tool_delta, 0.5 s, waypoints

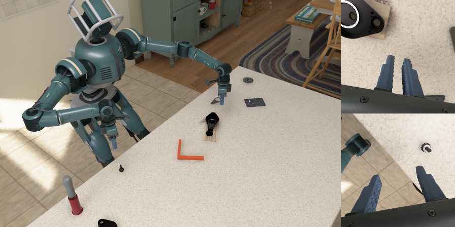R -320 1067 1177, 1 100 0, 40 0 -92, 57. L 249 1097 1527, 0 100 0, 19 0 98, 14. Base. Camera 1199, -2 61 79, 100 4 0

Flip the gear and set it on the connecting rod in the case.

R500500500 L500500500 B506579508
